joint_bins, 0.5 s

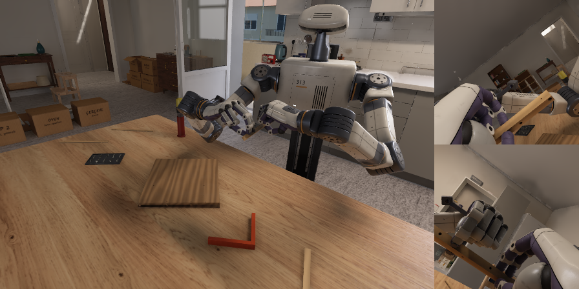R joints 44 29 -14 93 106 -63 -42, 597 -112 295, 22 77 -60, 24 55 80, 7, tips 16 37 123, 23 59 125, 6 59 125, -10 43 56, -21 42 51. L joints 60 8 -35 77 113 -78 -51, 521 -92 290, -23 -67 -71, 18 68 -71, 0, tips 18 -36 106, 20 -57 107, 6 -45 63, -10 -43 56, -22 -41 51. Torso joints 604. Base. Camera 1224 88 564, -82 -38 -43, -43 90 1

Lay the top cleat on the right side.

128 128 128 128 128 128 128 0 128 128 128 128 128 128 128 128 128 128 128 128 128 128 128 128 128 128 128 128 128 128 55 127 141 129 126 114 129 128 128 133 128 129 131 128 129 130 128 128 128 128
